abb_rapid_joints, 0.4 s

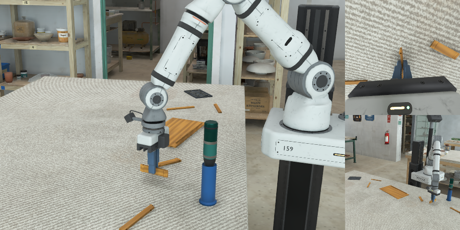R joints 55 42 109 0 29 44, 355 -416 798, 0 0 -100, -99 16 0, 4. Torso joints 480. Base. Camera 1469 6 1335, -91 -30 -30, -32 95 1
MoveAbsJ [54.7,41.6,108.8,0.1,29.5,44.5], vmax, fine, tool0;
g_MoveTo 4.4;
Set_torso [480.2];
Set_base [0.0,0.0,0.0];

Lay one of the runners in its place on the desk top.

MoveAbsJ [62.9,37.7,113.3,-0.1,29.1,35.8], vmax, fine, tool0;
g_MoveTo 0.2;
Set_base [0.1,0.0,0.0];
